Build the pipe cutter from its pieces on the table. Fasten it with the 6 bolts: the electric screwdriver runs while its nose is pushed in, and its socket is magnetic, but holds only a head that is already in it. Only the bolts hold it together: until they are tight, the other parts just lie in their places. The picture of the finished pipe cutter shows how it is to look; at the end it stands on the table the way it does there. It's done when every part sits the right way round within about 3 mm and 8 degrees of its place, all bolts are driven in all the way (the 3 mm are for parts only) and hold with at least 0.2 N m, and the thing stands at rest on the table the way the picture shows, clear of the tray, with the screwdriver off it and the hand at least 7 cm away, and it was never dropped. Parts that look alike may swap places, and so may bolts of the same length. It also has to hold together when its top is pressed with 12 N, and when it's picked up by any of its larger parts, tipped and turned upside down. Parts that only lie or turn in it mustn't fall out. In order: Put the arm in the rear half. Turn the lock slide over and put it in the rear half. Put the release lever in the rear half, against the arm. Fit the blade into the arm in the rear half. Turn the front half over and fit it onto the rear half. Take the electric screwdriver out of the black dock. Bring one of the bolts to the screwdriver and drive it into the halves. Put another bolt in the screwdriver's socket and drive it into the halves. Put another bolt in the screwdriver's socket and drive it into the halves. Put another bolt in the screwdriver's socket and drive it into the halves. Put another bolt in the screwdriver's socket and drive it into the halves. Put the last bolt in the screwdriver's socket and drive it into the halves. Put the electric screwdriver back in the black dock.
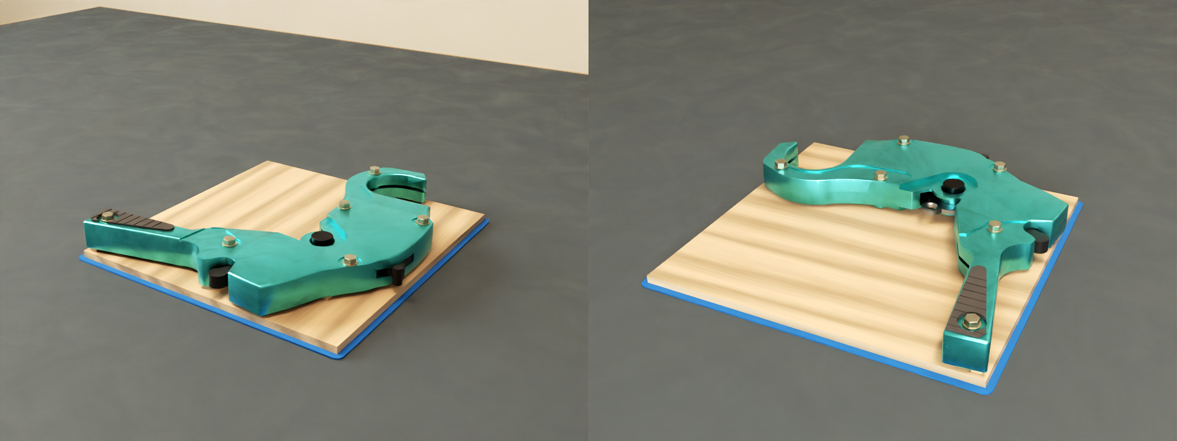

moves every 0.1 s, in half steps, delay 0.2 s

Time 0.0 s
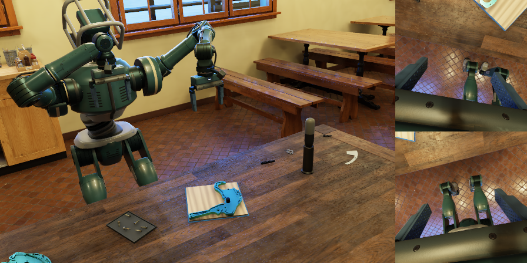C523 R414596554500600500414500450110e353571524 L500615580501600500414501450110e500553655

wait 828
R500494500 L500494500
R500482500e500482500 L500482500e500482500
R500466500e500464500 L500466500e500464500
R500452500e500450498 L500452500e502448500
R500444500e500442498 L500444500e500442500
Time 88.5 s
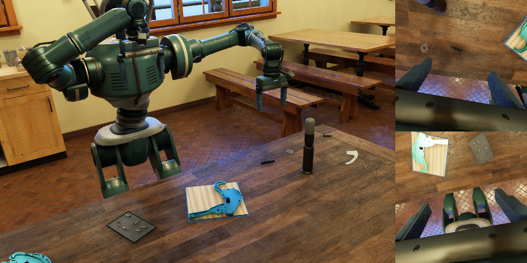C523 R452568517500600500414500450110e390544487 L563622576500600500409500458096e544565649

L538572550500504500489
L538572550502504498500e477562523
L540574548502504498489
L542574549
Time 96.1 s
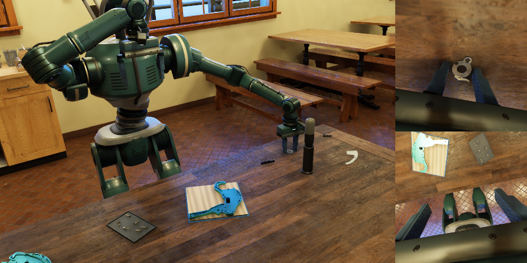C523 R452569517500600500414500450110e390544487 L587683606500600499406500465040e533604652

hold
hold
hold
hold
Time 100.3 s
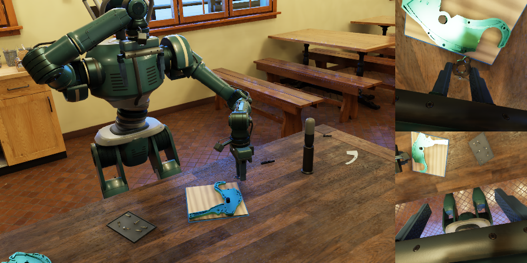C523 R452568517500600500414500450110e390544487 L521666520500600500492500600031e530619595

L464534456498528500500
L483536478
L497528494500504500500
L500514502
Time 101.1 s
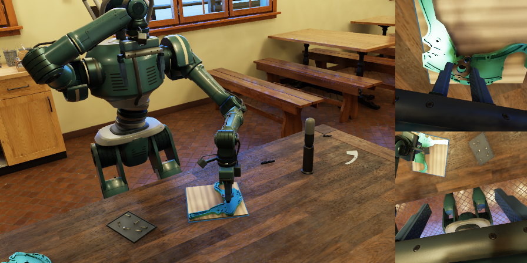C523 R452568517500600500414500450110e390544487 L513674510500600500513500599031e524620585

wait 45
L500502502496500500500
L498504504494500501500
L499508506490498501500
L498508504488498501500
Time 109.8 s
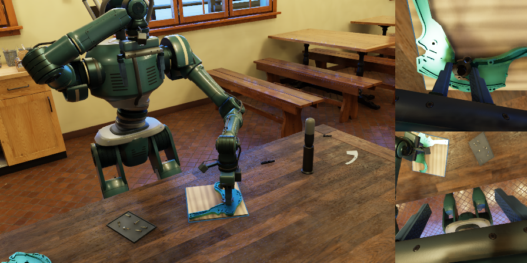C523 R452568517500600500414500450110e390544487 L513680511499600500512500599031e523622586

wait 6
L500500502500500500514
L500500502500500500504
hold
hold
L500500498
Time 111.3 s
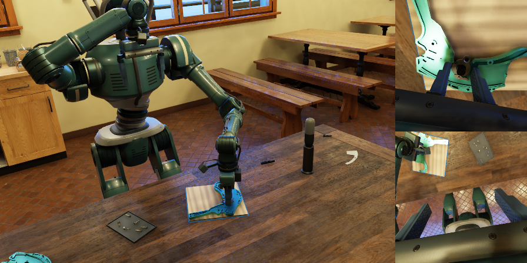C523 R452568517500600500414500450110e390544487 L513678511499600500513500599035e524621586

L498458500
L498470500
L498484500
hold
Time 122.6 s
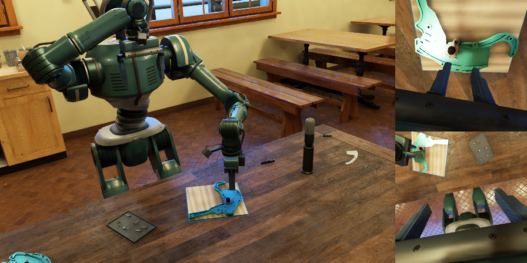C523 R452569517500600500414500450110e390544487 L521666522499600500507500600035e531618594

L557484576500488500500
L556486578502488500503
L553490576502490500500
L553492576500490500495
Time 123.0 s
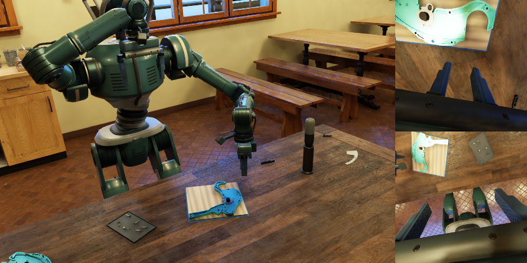C523 R452568517500600500414500450110e390544487 L533662538499600500499500600038e538614611

L553496576500488500500
L557500576500488500492
L557506576502488500500
L555508576502488500497
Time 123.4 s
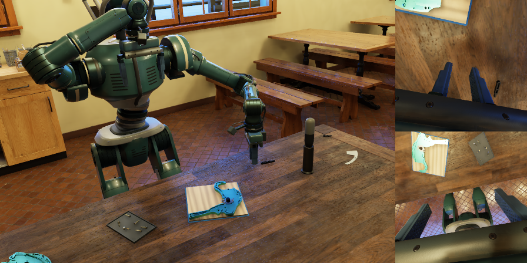C523 R452568517500600500414500450110e390544487 L543662553499600500491500600030e541606628

L555510576500488500500
L557510576500490500497
L557510576500490500500
L555510574500488500500
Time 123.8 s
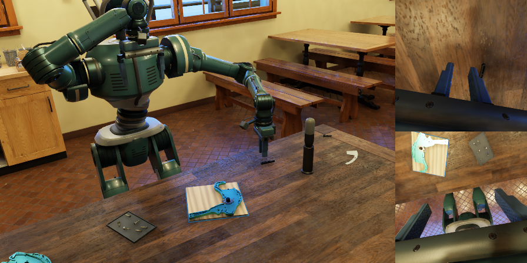C523 R452568517500600500414500450110e390544487 L555664569499600500483499599024e543595642

L551518570500488500500
L543524559500492500500
L524530535502496500500
L507532511502498500503
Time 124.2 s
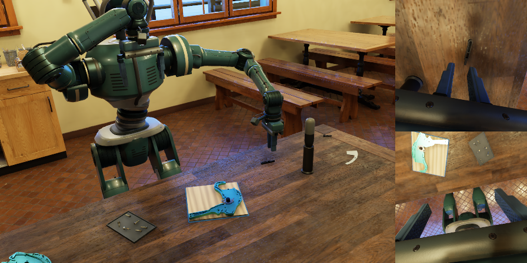C523 R452568517500600500414500450110e390544487 L566668585499600500475499597024e543583649

L498522500
L498508498500500500494
L500500500
hold
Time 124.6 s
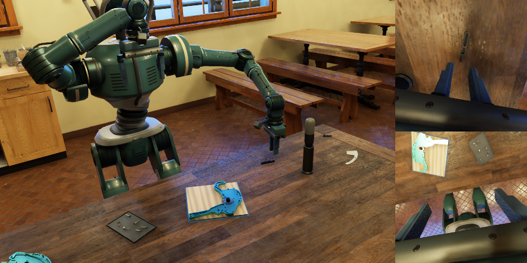C523 R452568517500600500414500450110e390544487 L566672585499600501475499597024e542586649

hold
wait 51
L500502500500500500496
L500514500
L502530500498498498496
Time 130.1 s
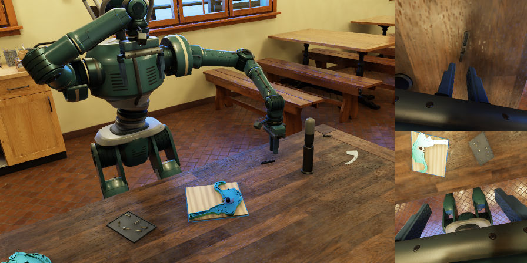C523 R452568517500600500414500450110e390544487 L566672585499600501475499597017e542586649

L502542498
L502544498
L502536498
L502524500
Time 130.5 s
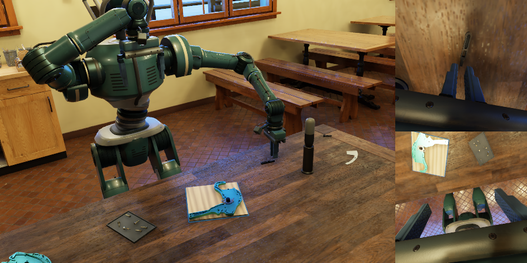C523 R452568517500600500414500450110e390544487 L566680585500600500474500597013e541591648

L502512500
hold
hold
L500500500500500500487
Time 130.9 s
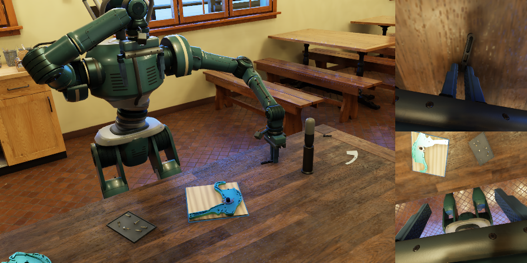C523 R452568517500600500414500450110e390544487 L567683585500600500474500597013e541594647

hold
hold
hold
hold
hold
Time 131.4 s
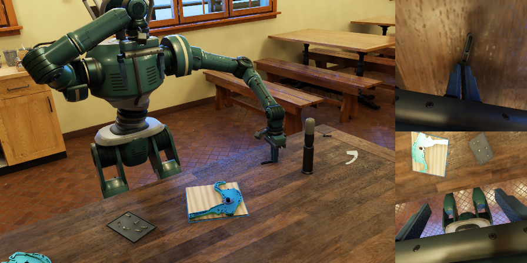C523 R452568517500600500414500450110e390544487 L567683585500600500474500597004e541594647

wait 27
R500502500 L500498500
R502510498503502496500e485504496 L500482500
R502518496509504489500e469508490 L498460500500498500500
R501530492516508480500e450520484 L487440492501490508500
R505542489521510473500 L469430478502480516500e504482502
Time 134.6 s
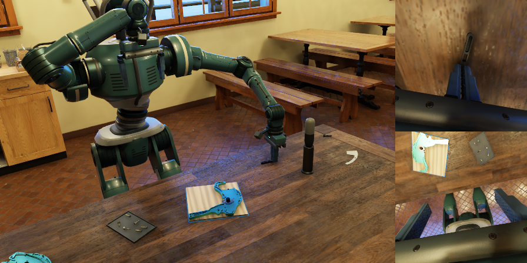C523 R452570517504600503413505451110e388545486 L567679585500600500474500596004e541591648

R506554485524514467500 L445438462501466526500
R508558481528514462495 L428452452502456534500
R506560481529514460500 L417458446503450538500
R506560481530514462490 L413456446505450540500
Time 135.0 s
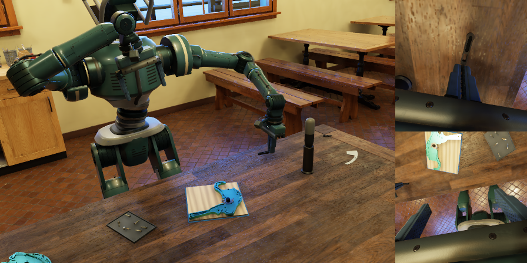C523 R453579514524596516413528460110e373558482 L559668579487599499457495590004e542590647

R506558483530514462500e413578513 L413454446503450540500
R508558483530514462492 L414454442503448540500
R508558483530512464500 L414456440503448538500
R510562483532510466492 L416456438503450538500
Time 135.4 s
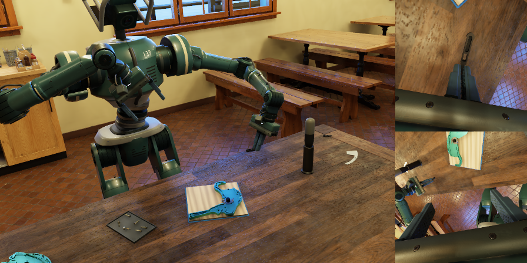C523 R455594510554577534423562482088e355575483 L538657566459590489428475565004e542596643

R508564483532510468500 L420458441505452540500
R504564481531508470490 L427460444507454539500
R502556482527506475500 L427462446511460539500
R500546486522506479488 L427468448513466539500
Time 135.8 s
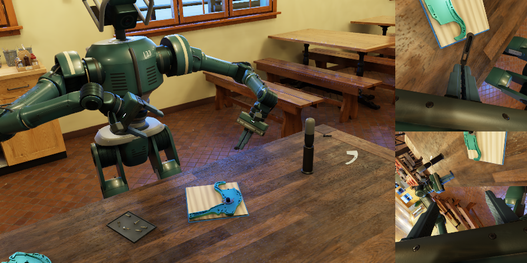C523 R457607507572553545440580503072e344590490 L521648553442577474420452536004e540601641

R501542490518504482500 L432472450517472538500
R501542492518504482488 L436476453519476538500
R503540492520504481500 L438478457519478538500
R501540492520502481488 L441482461519482538500
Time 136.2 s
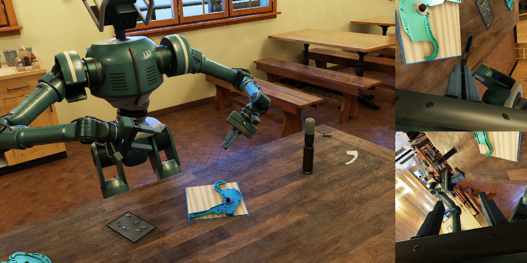C523 R457616504580534549452586518051e340600495 L507642542428562468432428512004e538609635

R499542490520502481500 L441482461521484540500
R499542488520504481488 L441484463521484540500
R499542488518504484500e509540525 L443484463521484538500
R499542494518502484493 L443486461521484538500
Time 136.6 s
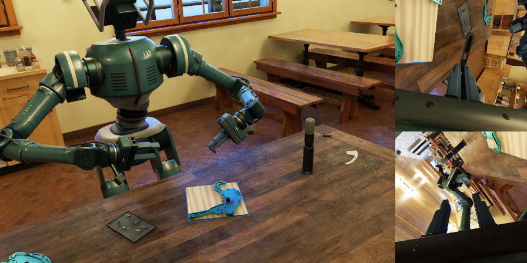C523 R457624502584518551463588530034e341610501 L495638535418547466452413495004e535617627

R512536501516502486500 L445488458521484538500
R525528507513502488500 L443490459521484540500
R527514511 L447486458521484540500
R519504510 L449482458521484540500
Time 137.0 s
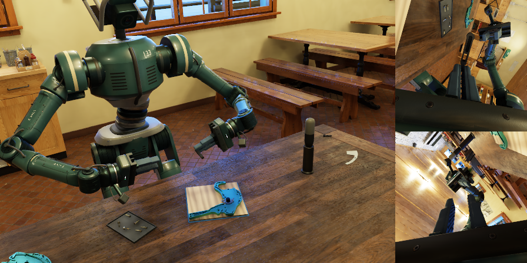C523 R458632501586502551473587542023e346619506 L483635526412528462479405477004e529624621

R511500505 L449482458521484538500
L449484458520484536500
L460488467516488530500
L473492477511492521500
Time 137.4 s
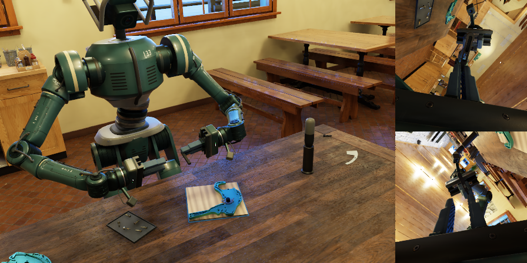C523 R462633503586500551475587543023e348620506 L471631516412507454514409460004e521631616

L487496490505496511500
L496498497502498504500
hold
hold
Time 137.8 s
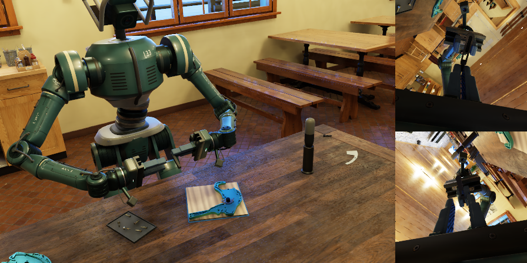C523 R462633503586500550475587543023e348620506 L467630513413500450525413456004e518633615

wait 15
R500500500500500500497
R507500505
R517502510502502498495
R530504515502504498505
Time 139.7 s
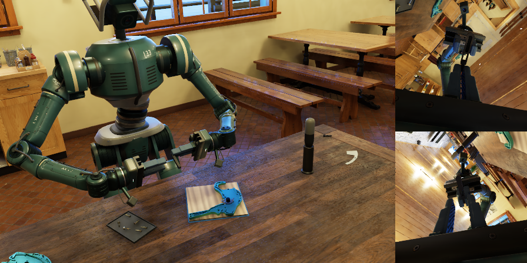C523 R463633503586500550475587543023e348620506 L467630513413500450525413456004e518633615

R536504518500504498500
R534502516
R524502511500502500500
R511502507
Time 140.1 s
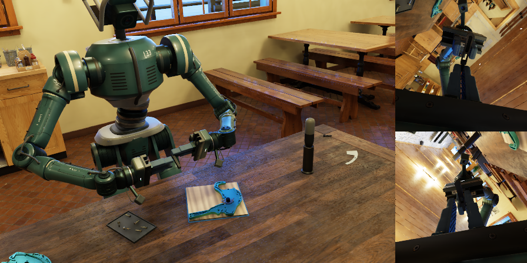C523 R469634507587498549477587544018e352623507 L467630513413500450525413456004e518633615

hold
hold
R500500500500500500482
hold
hold
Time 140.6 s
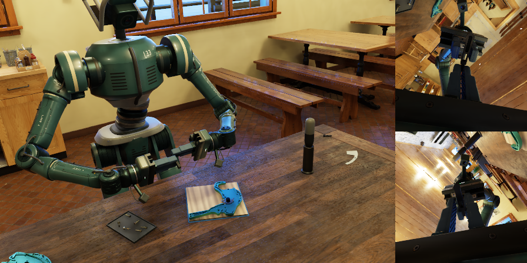C523 R471634507588498548477587544018e353624507 L467630513413500450525413456004e518633615

hold
hold
R500500500
hold
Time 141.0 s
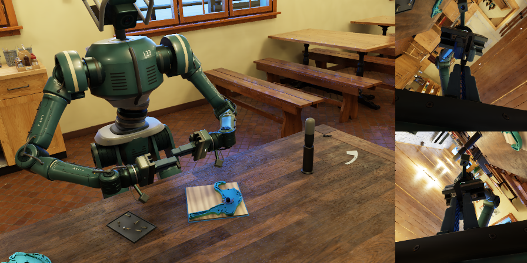C523 R471634507588498548477587544008e353624507 L467630513413500450525413456004e518633615

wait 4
L500500500500500500514
L500500500500500500509
hold
hold
L504500503
L511500509
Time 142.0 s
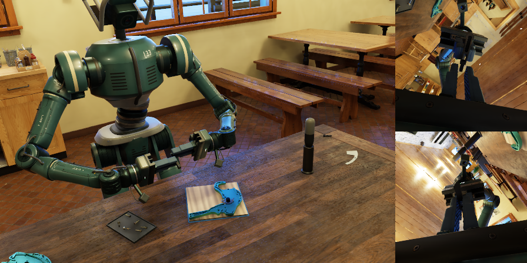C523 R471634507588499548477587544008e353624507 L467630513413500450525413456013e518633615

L522500515e514490516
L533500520
L535498520
L528498517
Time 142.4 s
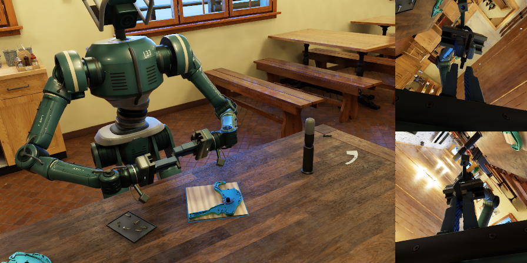C523 R471634507588498548477587544008e353624507 L471630516413501450525413456013e520632618

L517500510
hold
L502500500
hold
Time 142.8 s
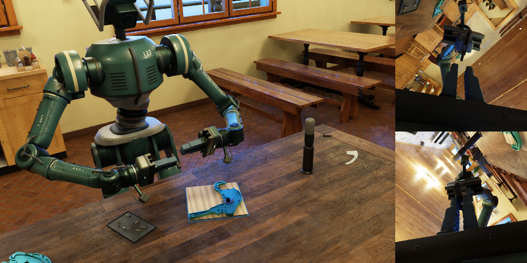C523 R471634507588498548477587544008e353624507 L475630518413501450525413456013e522631620

hold
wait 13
B500504500
B500511500
B500519500
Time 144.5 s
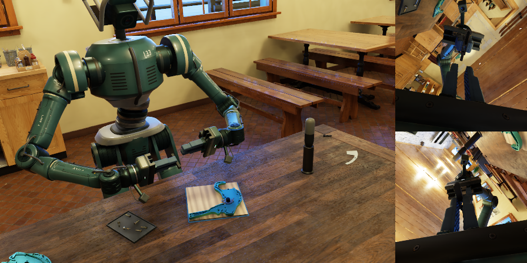C523 R471634508588498548477587544008e353624507 L476630518413501450524413456013e522631621

B499525500
B499529500
B500532500
B500534500
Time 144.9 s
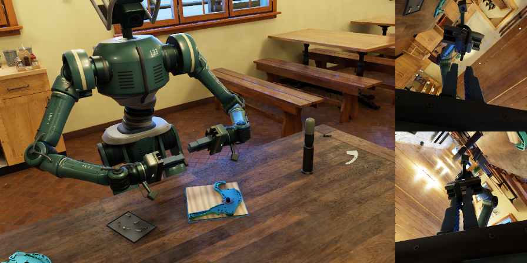C523 R479634513588498548477587544008e362624512 L484630523413501450525413456013e530631626

B500535500
B499534500
B499531500
B500527500
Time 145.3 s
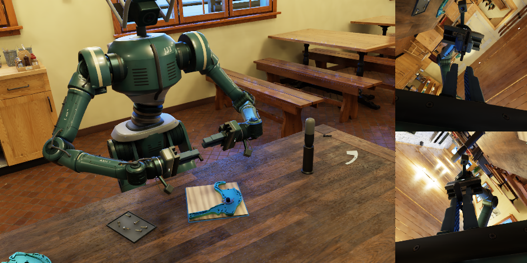C523 R492634520588499548477587544008e374624520 L497630531413500450525413456013e543631633

B500522500
B500516500
B500509500
hold
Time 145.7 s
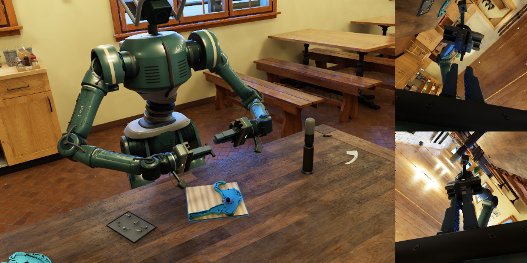C523 R500634525588499548477587544008e383624525 L505630536413500450525413456013e551631638

hold
hold
hold
hold
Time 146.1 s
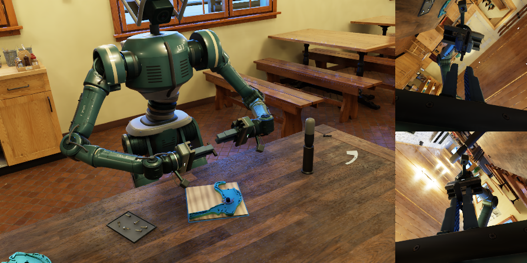C523 R501634525588498548477587544008e383624525 L505630536413501450525413456013e552631638

hold
hold
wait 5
R502504498498500504500 L508496503502496496500
R503510494495502513500 L523492505507490489500
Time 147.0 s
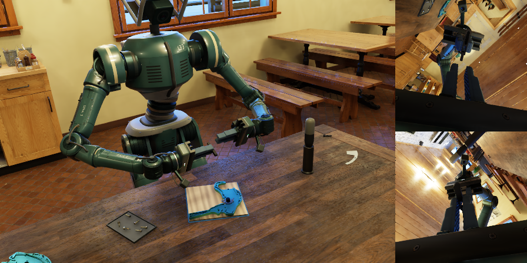C523 R501634525588499548477587544008e383624525 L506630536413501450525413456013e552631638

R508518487491502525500 L546488511513484478500
R512528482488502538500 L566484514518476470500
R513534478485504546500 L580476514520470463500
R513538474484504552500 L585470516522468461500
